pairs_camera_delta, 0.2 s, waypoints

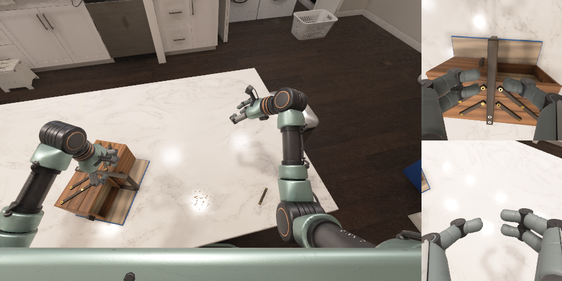R 100 -108 719, -53 1 85, 65 -64 41, 23, tips 0 -21 129, 12 19 131, -12 20 131. L -359 109 655, 1 50 86, -18 85 -49, 29, tips 0 24 129, 12 -23 130, -12 -23 130. Base. Head 0 56. Camera 785, 0 -56 -83

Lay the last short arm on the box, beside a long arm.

R: position x=+25 y=+44 z=+2 rotation rx=-8.0 ry=+5.7 rz=+8.3 thumb thumb_x=+0 thumb_y=+0 thumb_z=+0 index index_x=+0 index_y=+0 index_z=+0 middle middle_x=+0 middle_y=+0 middle_z=+0 | L: position x=+0 y=+0 z=+0 grip=+1 thumb thumb_x=+0 thumb_y=+0 thumb_z=+0 index index_x=+0 index_y=+1 index_z=+0 middle middle_x=+0 middle_y=+0 middle_z=+0 | base forward=+0 left=+0 turn_left=+0.0 | head pan=+0.0 tilt=+0.1
